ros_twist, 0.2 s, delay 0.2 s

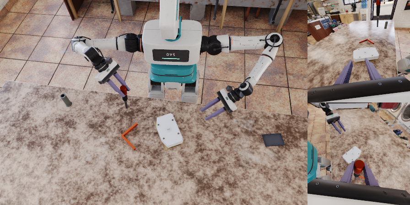R 386 -227 1138, 29 56 -77, 88 -47 -1, 34. L 392 213 965, 36 -77 -53, -91 -42 0, 49. Base. Camera 1091 85 2176, -53 -12 -84, -11 99 -7

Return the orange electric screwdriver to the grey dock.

right_twist: {linear: {x: -0.050, y: -0.233, z: -0.004}, angular: {x: -0.03, y: 0.00, z: -0.39}}
right_gripper: {position: 0.025}
left_twist: {linear: {x: 0.000, y: 0.000, z: 0.000}, angular: {x: 0.00, y: 0.00, z: 0.00}}
left_gripper: {position: 0.049}
cmd_vel: {linear: {x: 0.000, y: 0.000}, angular: {z: 0.00}}
